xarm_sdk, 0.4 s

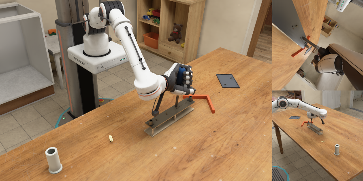R 777 33 167, 61 78 -17, -79 58 -17, 0, tips 49 92 145, 29 59 91, 8 55 93, -14 51 86, -31 49 81. Base. Camera 1228 -779 717, -60 58 -55, 69 73 1
arm.set_servo_cartesian([776.7, 32.7, 166.6, -135.9, 76.1, -83.0])
arm.set_gripper_position(0)
arm.move_thumb(49.4, 91.6, 145.4)
arm.move_index(29.3, 59.2, 90.6)
arm.move_middle(7.9, 55.2, 92.6)
arm.move_ring(-14.0, 50.8, 85.8)
arm.move_little(-30.9, 49.0, 80.8)
base.move(0.0, 0.0, 0.0)

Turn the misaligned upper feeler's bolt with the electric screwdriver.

arm.set_servo_cartesian([787.8, 18.6, 170.5, -136.1, 75.8, -95.5])
arm.move_thumb(48.6, 92.6, 145.1)
arm.move_index(29.8, 66.0, 83.0)
arm.move_middle(7.7, 64.2, 84.7)
arm.move_ring(-15.4, 61.7, 77.6)
arm.move_little(-31.8, 55.1, 72.9)
base.move(0.0, 0.1, 0.0)
